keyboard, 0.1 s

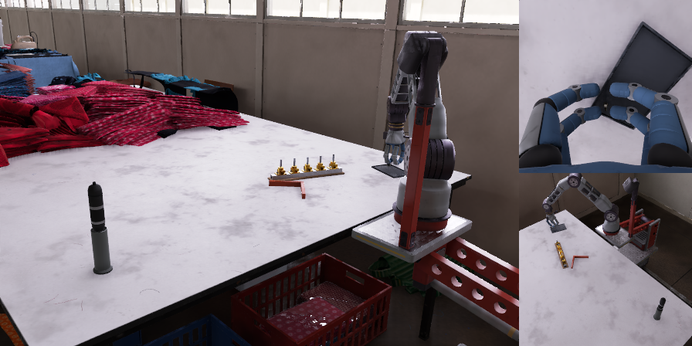R 588 616 1927, 5 100 -4, -58 0 -82, 12, tips 18 -14 131, 18 14 131, -18 14 130, -18 -14 130. Base. Camera 635, 1 33 94, 100 -2 0

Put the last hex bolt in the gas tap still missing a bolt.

> f1 s1
